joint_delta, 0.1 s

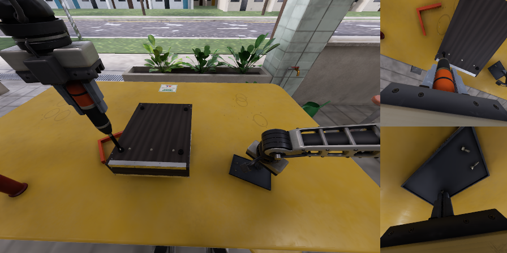R joints 88 57 -120 124 -126 75 -52, 366 -273 17, 20 -24 -95, 77 63 0, 2. L joints 127 57 -101 117 -63 99 -110, 353 222 309, 1 0 -100, 16 -99 1, 34. Torso joints 365. Base. Head 0 45. Camera 121 0 481, 71 0 -71, 0 -100 0

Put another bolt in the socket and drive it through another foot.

R497499498497498496501499 L500500500501500500501490 B500500500 E501500
